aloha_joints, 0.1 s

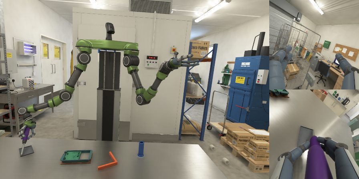R joints 67 19 55 31 -104 -51, 415 -550 838, 82 27 -50, 54 -64 55, 18, tips 0 -18 144, 12 15 146, -12 19 147. L joints 41 25 126 40 -46 73, 565 603 1488, 59 77 23, 73 -64 25, 118, tips 0 68 145, 12 -67 146, -12 -67 147. Torso joints 722. Base. Camera 1471 210 1433, -98 4 -17, 3 100 6
[0.709, 0.433, 2.195, 0.704, -0.796, 1.275, 0.94, 0.000, 0.068, 0.145, 0.012, -0.067, 0.146, -0.012, -0.067, 0.147, 1.163, 0.326, 0.961, 0.548, -1.807, -0.897, 0.14, 0.000, -0.018, 0.144, 0.012, 0.015, 0.146, -0.012, 0.019, 0.147, 0.722, 0.000, 0.000, 0.000]

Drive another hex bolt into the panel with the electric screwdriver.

[0.710, 0.433, 2.195, 0.705, -0.796, 1.275, 0.93, 0.000, 0.068, 0.145, 0.012, -0.066, 0.146, -0.012, -0.066, 0.146, 1.168, 0.314, 0.989, 0.545, -1.819, -0.896, 0.02, 0.000, 0.010, 0.130, 0.012, 0.002, 0.141, -0.012, -0.012, 0.130, 0.722, 0.000, 0.000, 0.000]
